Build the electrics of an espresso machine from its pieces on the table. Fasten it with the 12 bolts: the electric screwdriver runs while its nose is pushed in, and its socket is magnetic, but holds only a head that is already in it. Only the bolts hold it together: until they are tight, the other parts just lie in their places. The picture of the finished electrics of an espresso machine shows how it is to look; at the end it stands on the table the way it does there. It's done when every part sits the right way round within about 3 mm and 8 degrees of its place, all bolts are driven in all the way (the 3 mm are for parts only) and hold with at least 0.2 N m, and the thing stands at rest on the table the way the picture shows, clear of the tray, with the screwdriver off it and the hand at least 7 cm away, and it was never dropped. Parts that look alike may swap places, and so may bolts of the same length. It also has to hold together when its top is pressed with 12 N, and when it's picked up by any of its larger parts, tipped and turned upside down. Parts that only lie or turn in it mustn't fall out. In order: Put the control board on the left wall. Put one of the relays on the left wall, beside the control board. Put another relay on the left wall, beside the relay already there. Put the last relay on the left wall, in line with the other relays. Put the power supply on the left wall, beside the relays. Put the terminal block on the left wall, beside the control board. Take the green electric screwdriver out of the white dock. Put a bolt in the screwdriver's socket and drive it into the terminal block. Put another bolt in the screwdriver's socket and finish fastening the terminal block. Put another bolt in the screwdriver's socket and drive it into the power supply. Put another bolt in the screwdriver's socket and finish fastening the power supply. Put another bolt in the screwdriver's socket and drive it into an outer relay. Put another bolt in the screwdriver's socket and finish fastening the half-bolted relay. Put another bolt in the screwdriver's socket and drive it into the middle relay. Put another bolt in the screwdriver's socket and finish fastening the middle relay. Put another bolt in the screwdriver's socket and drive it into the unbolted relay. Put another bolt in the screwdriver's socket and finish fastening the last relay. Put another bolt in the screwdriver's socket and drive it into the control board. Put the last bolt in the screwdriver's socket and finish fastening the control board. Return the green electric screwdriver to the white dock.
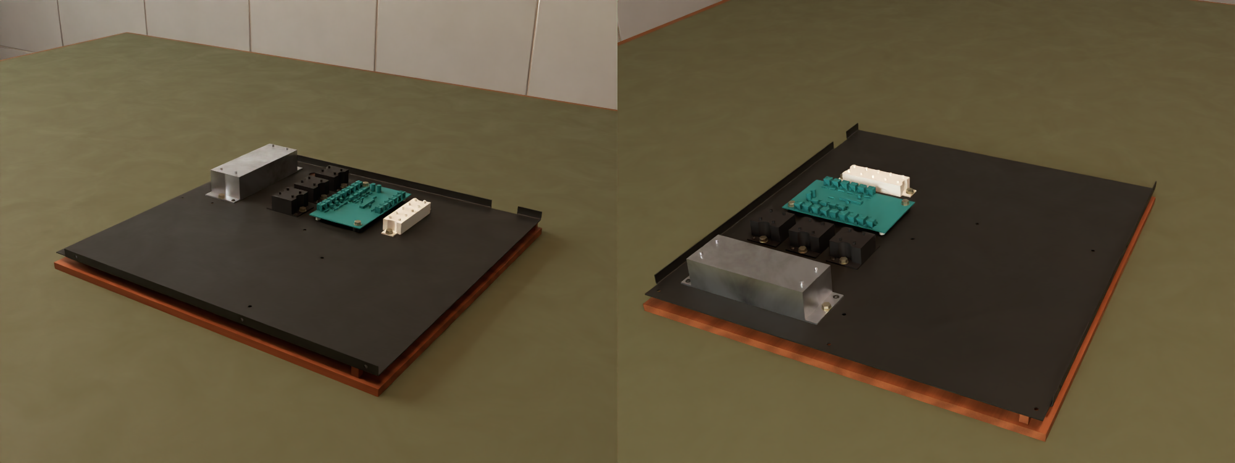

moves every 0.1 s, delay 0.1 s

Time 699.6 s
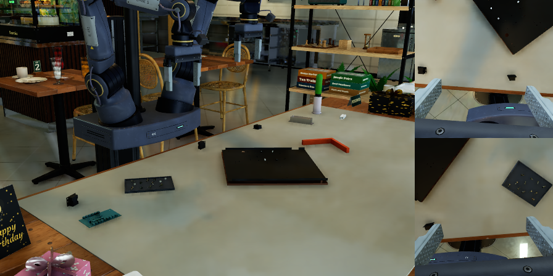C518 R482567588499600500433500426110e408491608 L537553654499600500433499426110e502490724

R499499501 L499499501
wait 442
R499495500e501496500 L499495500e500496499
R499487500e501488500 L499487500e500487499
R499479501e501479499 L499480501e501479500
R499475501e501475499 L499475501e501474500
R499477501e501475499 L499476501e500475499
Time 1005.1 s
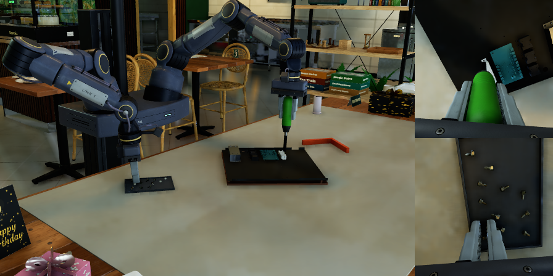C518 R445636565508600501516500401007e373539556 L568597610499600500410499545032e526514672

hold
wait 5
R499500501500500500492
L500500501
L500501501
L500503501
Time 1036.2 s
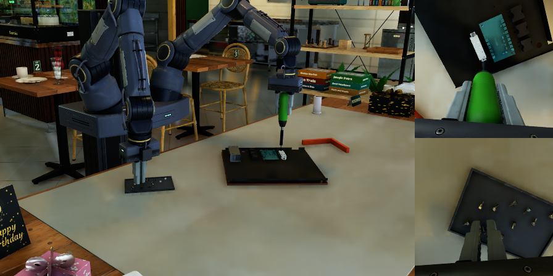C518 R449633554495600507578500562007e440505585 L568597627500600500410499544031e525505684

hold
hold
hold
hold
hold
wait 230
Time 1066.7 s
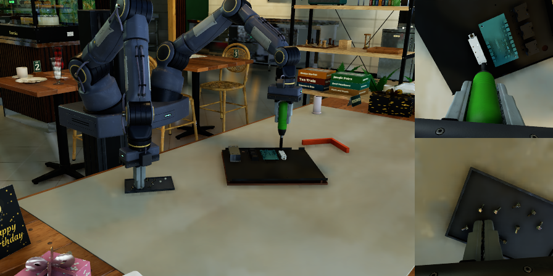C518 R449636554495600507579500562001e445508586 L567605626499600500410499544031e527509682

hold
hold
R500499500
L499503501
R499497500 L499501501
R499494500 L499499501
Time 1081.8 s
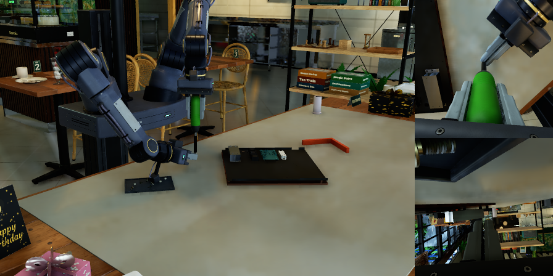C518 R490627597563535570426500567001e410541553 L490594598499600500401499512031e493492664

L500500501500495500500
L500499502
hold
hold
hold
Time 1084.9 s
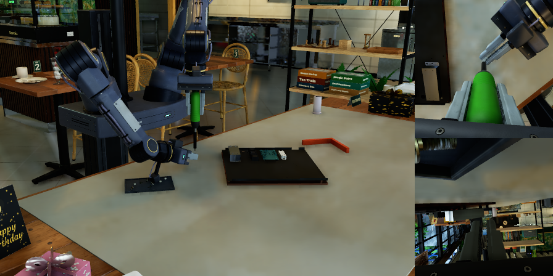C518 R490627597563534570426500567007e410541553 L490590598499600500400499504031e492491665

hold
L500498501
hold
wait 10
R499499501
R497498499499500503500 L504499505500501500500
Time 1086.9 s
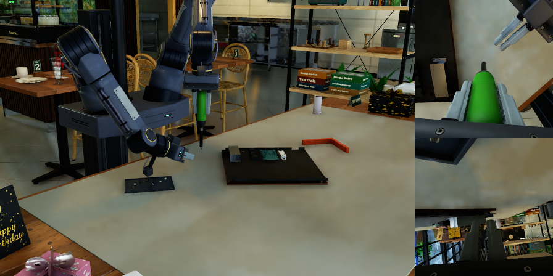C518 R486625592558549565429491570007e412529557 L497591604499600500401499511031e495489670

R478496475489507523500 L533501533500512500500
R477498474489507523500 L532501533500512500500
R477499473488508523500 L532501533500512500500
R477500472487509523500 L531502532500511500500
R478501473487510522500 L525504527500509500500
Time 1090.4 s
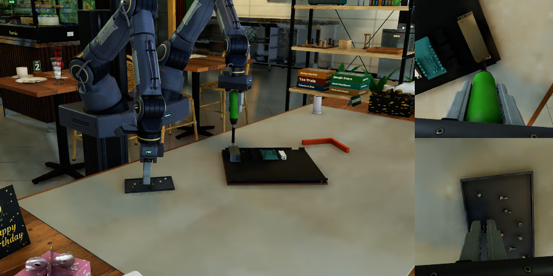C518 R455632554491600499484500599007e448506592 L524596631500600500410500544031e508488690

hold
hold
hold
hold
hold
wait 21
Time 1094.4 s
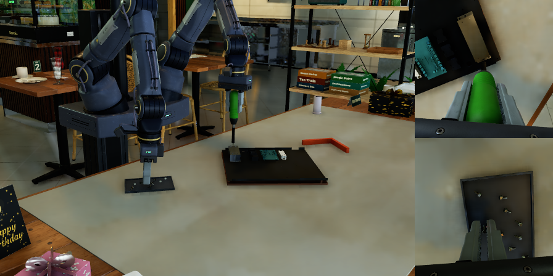C518 R455632554491600499484500599007e448506592 L524596631500600500410500544031e508488690

R499503500 L499500500
R499505501500501500500 L499504501
R499506501 L499507501
R499505501 L499507500
R499504500 L499506499
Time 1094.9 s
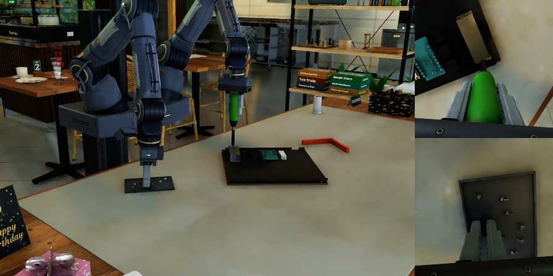C518 R454635554491600499485499599007e449508590 L524599631500600500410500544031e509489689

R500503500 L499504499
L500503500
L500501500
L500501501
L499501501
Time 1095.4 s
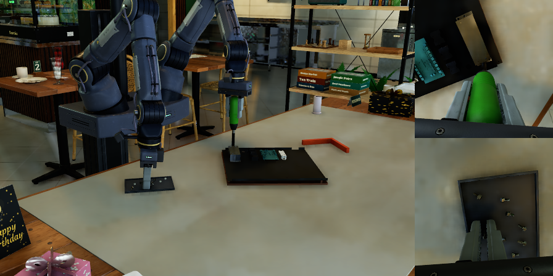C518 R454636553491600499485500599007e449509590 L524601630500600500410500544031e510490687

L499502501
hold
L499500501
hold
hold
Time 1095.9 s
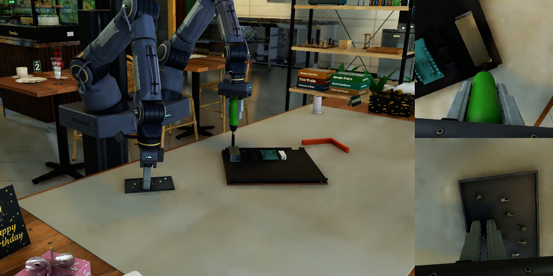C518 R454636553491600499485500599007e449509590 L524602630499600500410500544031e510490687

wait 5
R499500501
hold
hold
R500500500500500500493
hold
L499499500
hold
R499500501
hold
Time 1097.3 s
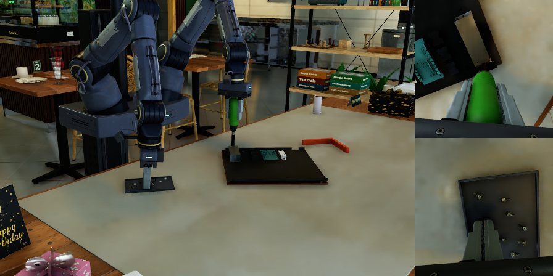C518 R455636553491600499485500599001e449509590 L524603630500600500410500544031e510490686

hold
L500500501
L500501501
L499502500
L499503500
L499504501
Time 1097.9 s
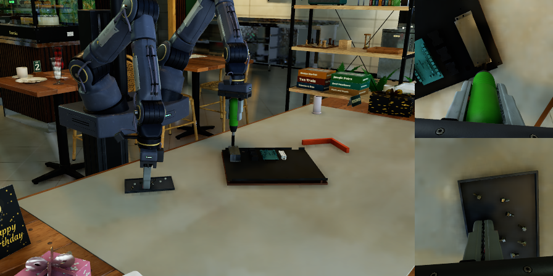C518 R454636553491600499485500599001e449509590 L524603630500600500410500544031e510491686

L500504501
L500504501
L500504501
L499504501
hold
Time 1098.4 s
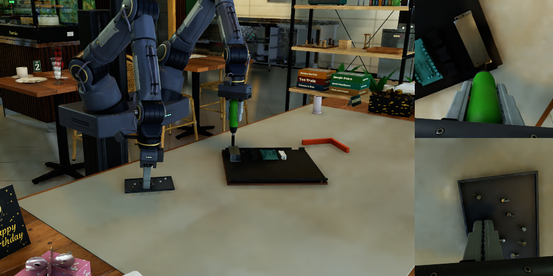C518 R454636553491600499485500599001e449509590 L524604630499600500410499544031e511491686

hold
L500504501
hold
hold
hold
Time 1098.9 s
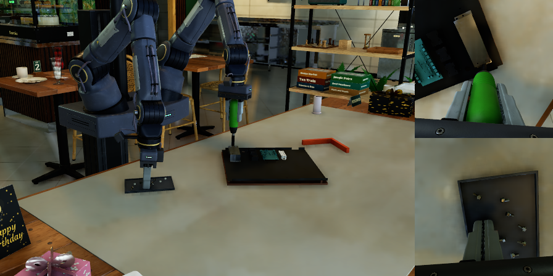C518 R454636553491600499485500599001e449509590 L524604630499600500410499544031e511491685

hold
L499504501
hold
hold
hold
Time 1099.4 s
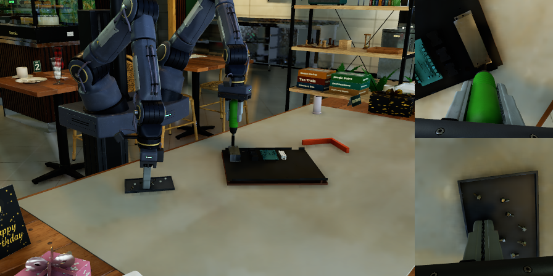C518 R454636553491600499485500599001e449509590 L524605630499600500410500544031e511491685

hold
hold
hold
L499504501
hold
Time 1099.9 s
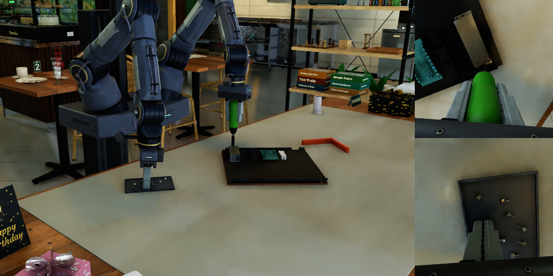C518 R454636553491600499485500599001e449509590 L524605630499600500410500544031e511491685

hold
hold
hold
hold
hold
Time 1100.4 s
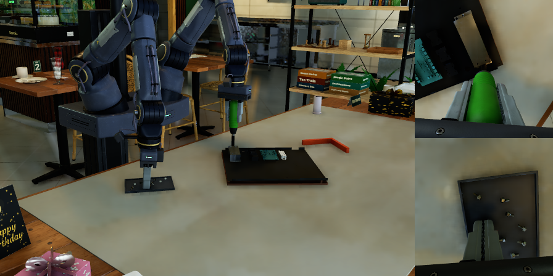C518 R454636553491600499485500599001e449509590 L524605630500600500410500543031e511491685

hold
hold
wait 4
R500499500 L499502501
R500497500 L499500501
R499494501 L499497501
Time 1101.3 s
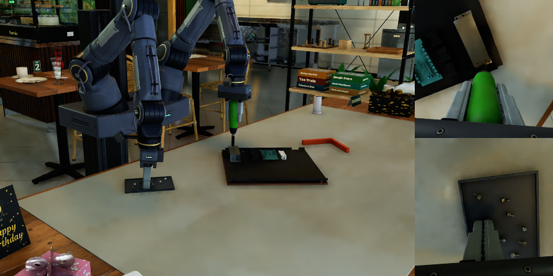C518 R455636553491600499485500599001e449509590 L524604630500600500410500544031e511491685

R499490501 L499494501
R499488501 L499489501
R499488501 L500482501
R499490501 L499480501
R500493501 L499481501
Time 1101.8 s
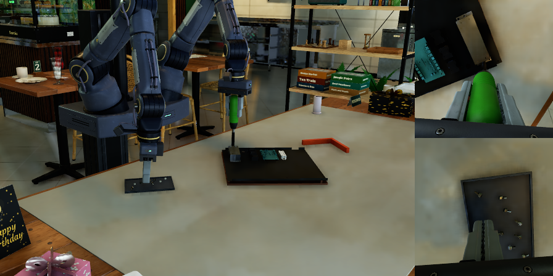C518 R454631553491600499485500599001e448505592 L524599630500600500410500544031e509489688

L499485500
R499499501 L500490500
L500494500
hold
hold
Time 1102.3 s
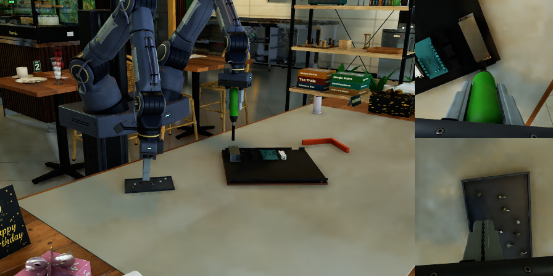C518 R454630554491600499485500599001e447504593 L524594630499600500410500544031e508487691

L499499501
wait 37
R501497502500499499500 L497498499500501500500
R503491504502498497500 L493497494
R506483509506496494500 L486495487500502500500
R511474515510494491500 L478493478500504500500
R515469520512491487500 L471491471500505500500
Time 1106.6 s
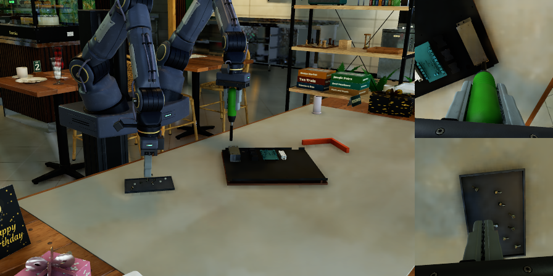C518 R456626556496600503482496598001e443501592 L521593627499600500411499545031e507487689

R518467524515489484500 L467490466500505500500
R519470527516488481500 L465490463499505500500
R522476528517488479500 L464490462499506500500
R523484529516488477500 L466491465500505500500
R523491530515488476500 L469494468500505500500
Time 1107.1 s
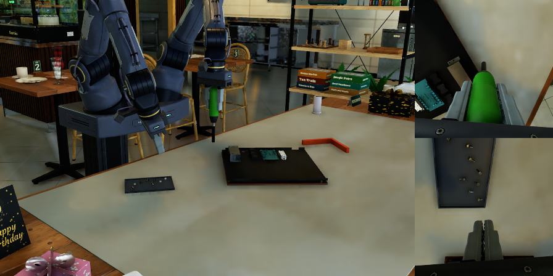C518 R467610570525591534457479588001e420494584 L502588607499600500416499555031e501490674

R523499530514489475500 L473498474499504501500
R522508529514491475500 L482503483499503500500
R522516528513492475500 L491506491
R521524527511493475500 L497507497
R519528524509494477500 L499505500
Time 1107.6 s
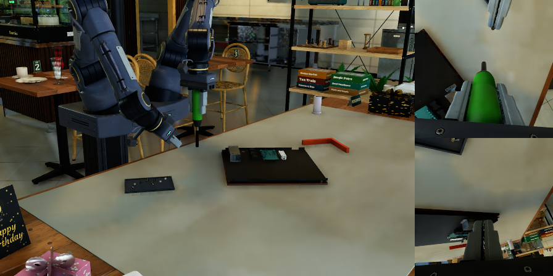C518 R479613583550564559434484574001e415507569 L492589597499600500420500559031e497493666

R517530522508496480500
R515527521507497484500
R513518519504498489500 L500498502
R511509516502499494500
R508503511
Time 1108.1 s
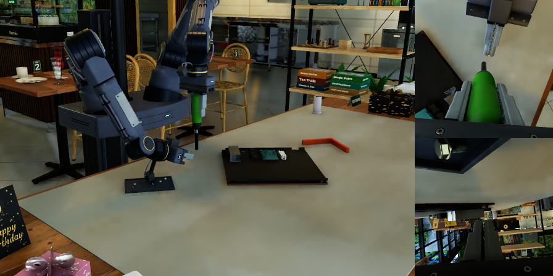C518 R488626594562536570425498567001e415535556 L492591596499600500419500559031e497494665

R504500507
hold
hold
hold
hold
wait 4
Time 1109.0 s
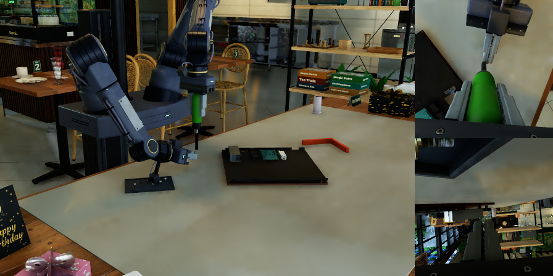C518 R490627597562535570425499566001e417537555 L492591596499600500419500559031e498494665

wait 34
L499499502
L498501504
L497502505
L497502504
L497501503
R500499501 L498501502
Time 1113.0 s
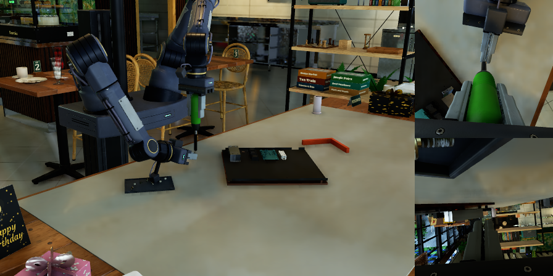C518 R490627597562535570425499566001e417537555 L491592597499600500420500559031e497494665

L499501502
L499501502
L500501502
L500501501
L500501501500498500500
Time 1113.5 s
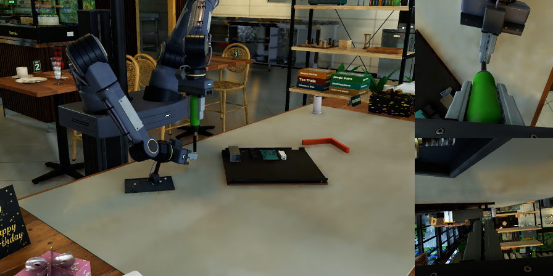C518 R490627597562535570425499566001e417537555 L490594598499600500419500559031e497494665

L500500501500493500500
L500500501500490500500
R500498501500500499500 L500500501500490500500
L500500501500490500500
L500500502500489500500
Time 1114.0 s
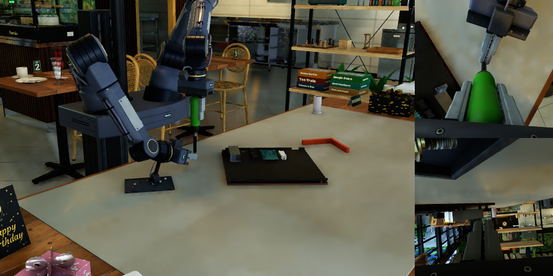C518 R490627597562535570425500567001e417537555 L490594597499600500412499547031e496494664

L500500502500492500500
hold
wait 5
R500499501500500500515
R500499501500500500507
hold
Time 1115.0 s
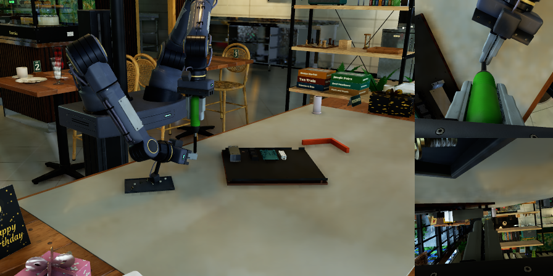C518 R490627597562535570425500567001e417537555 L490594598499600500408499539031e495493664

L499499501
hold
hold
hold
hold
hold
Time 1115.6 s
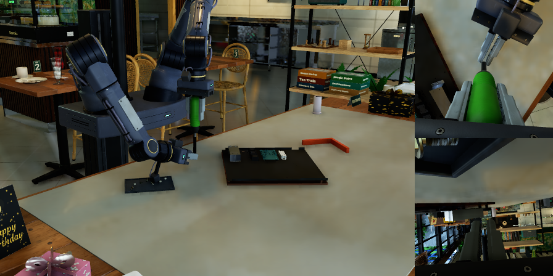C518 R490627597562535570425500567007e417537555 L490594597499600500408499539031e495494664

hold
L500496501
L500494501
L500492502
L500492502
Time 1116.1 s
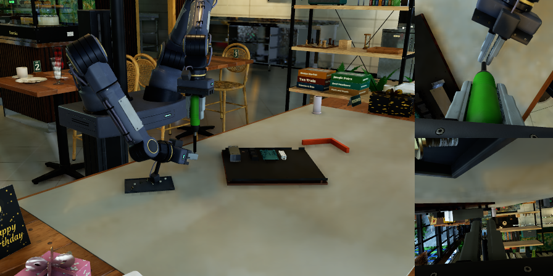C518 R490627597562535570425500567007e417537555 L490593597499600501408499539031e495493664

L499492501
L499494501
L500495501
hold
hold
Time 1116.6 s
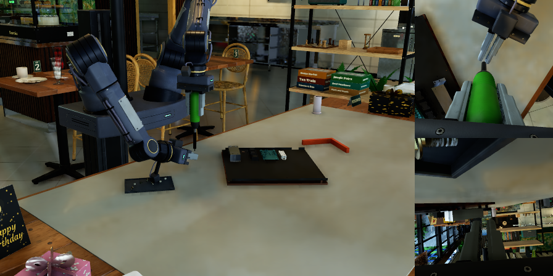C518 R490627597562535570425500567007e417537555 L490590597499600500408499539031e495492665

hold
hold
hold
hold
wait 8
R499500501499500500500 L501498502
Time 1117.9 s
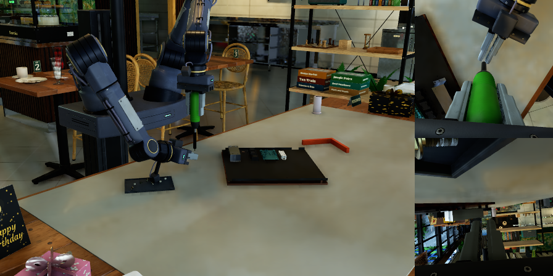C518 R490627597562535570425500567007e417537555 L490591597499600500408499539031e495492665

R497500498496499500500 L506499503500503500500
R495500494491497500500 L513500504500506500500
R491501489484495500500 L523500505499511500500
R487501484477493500500 L532500507499515500500
R484501480473491501500 L539501508500518500500
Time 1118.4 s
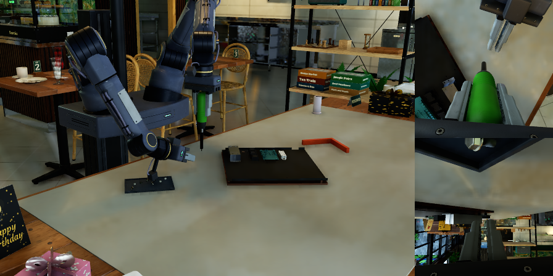C518 R487627593559547566422511561007e416532557 L498591599499600500414499550031e498493667

R482501477471489501500 L543501508500520500500
R481501476471487502500 L543502508500521500500
R481500477472486504500 L539503508500519500500
R481500477473485505500 L532505507500516500500
R481500477474484505500 L524506505499512499500
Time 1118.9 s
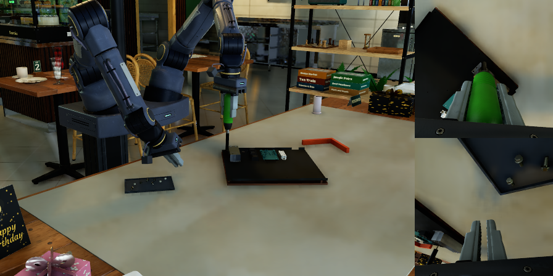C518 R477628580543578545410533530007e417514565 L519593602498600500437499577031e510498671

R480499475474483507500 L514505503499507499500
R480499476476482509500 L505503502
R481499476477481510500 L501501501500501500500
R481499476478481511500 L500500501
R481500477480482511500
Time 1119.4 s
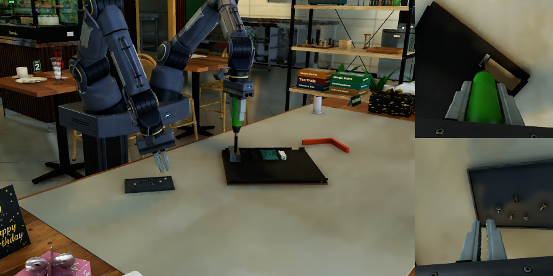C518 R466628565518598511404520479007e427500580 L525596603499600500445499583031e514500672

R483502479482483511500
R487506484487487509500
R491509490492492507500
R495509496496496504500
R498508499
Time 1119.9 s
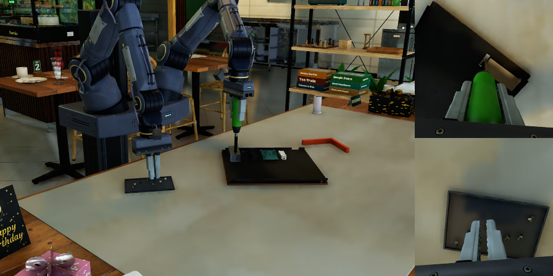C518 R460631558504600494409501458007e437500587 L525596604499600500445499583031e514500672

hold
hold
hold
hold
hold
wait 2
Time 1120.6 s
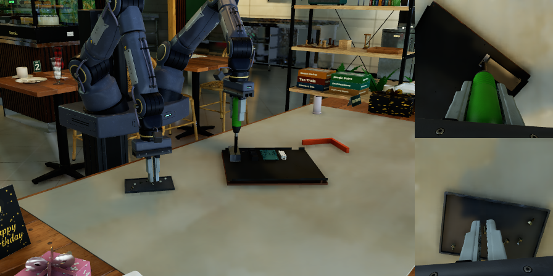C518 R460632558503600493410500457007e439502587 L525596604499600500445499583031e514500672

hold
hold
hold
hold
hold
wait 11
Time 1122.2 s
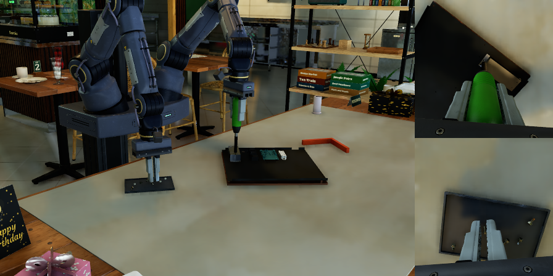C518 R460632558503600493410500457007e439502587 L525596604499600500445499583031e514500672

hold
hold
hold
hold
hold
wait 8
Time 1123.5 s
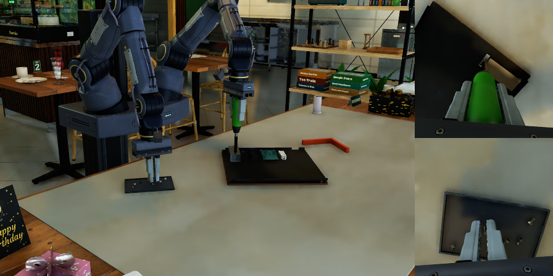C518 R460632558503600493410500457007e439502587 L525596604499600500445499583031e514500672

hold
hold
hold
hold
hold
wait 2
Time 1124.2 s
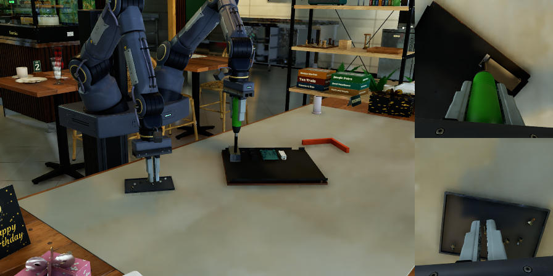C518 R460632558503600493410500457007e439502587 L525596604499600500445499583031e514500672

hold
hold
hold
hold
hold
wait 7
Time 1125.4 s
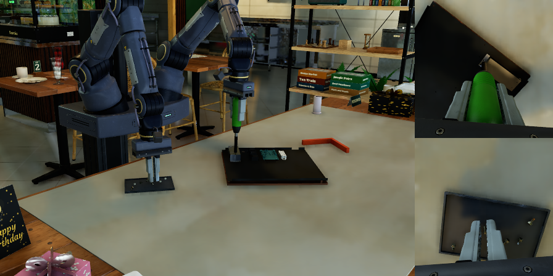C518 R460632558503600493410500457007e439502587 L525596604499600500445499583031e514500672

hold
R499500501
R500501501499499500500 L500500500
R500503501 L500502499
R500505501500498500500 L500505499
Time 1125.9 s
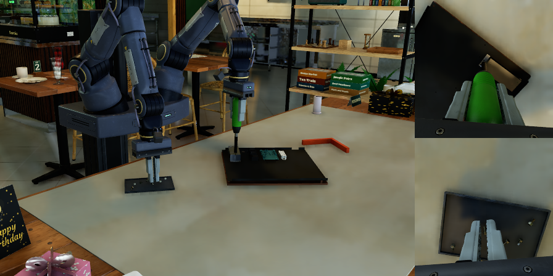C518 R460633558503600492410500456007e439502587 L525596603499600500445499583031e514501672

R500505501500498500500 L499506500
R499505501 L499506502
R499504501 L499506503
R499503501 L500505502
L500503501
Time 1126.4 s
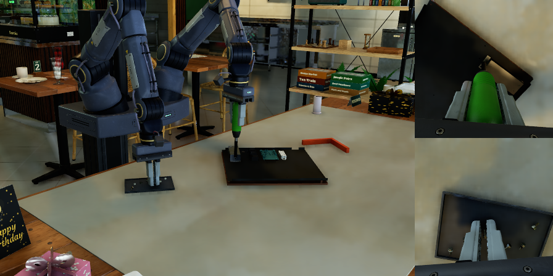C518 R460636558503600492411499455007e440504585 L525600603499600500445499583031e515502671

R499500501 L499501502
R499500501 L499501502
L499501501
L499501501
L500501501
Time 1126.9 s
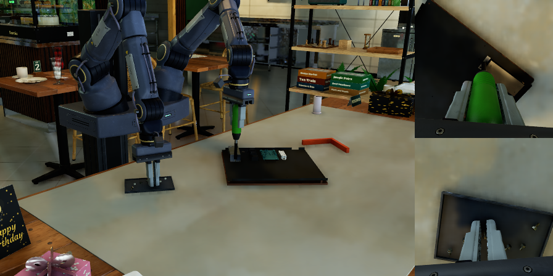C518 R460636558503600492411500455007e440505585 L525602603499600500445499583031e515503670

hold
hold
L499498501
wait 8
R500500501500499500493
L499499501
